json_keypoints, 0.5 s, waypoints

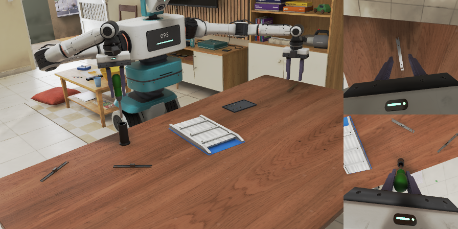R 285 -369 228, 0 0 -100, -50 -86 0, 35. L 442 648 64, -1 0 -100, 97 23 -1, 55. Base. Camera 1553 -1097 722, -73 57 -39, 64 77 -7
{"right": {"points": [284.6, -368.6, 347.5, 298.5, -345.2, 227.5, 271.0, -392.4, 227.6]}, "left": {"points": [443.0, 648.6, 184.4, 479.0, 656.8, 64.1, 405.7, 639.3, 64.6]}, "base": [0.0, 0.0, 0.000]}

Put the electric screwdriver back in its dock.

{"right": {"points": [284.4, -368.7, 287.5, 289.7, -360.1, 167.5, 279.8, -377.5, 167.5]}, "left": {"points": [442.8, 648.6, 184.4, 479.1, 657.0, 64.2, 406.0, 638.8, 64.5]}, "base": [-0.1, 0.0, 0.000]}
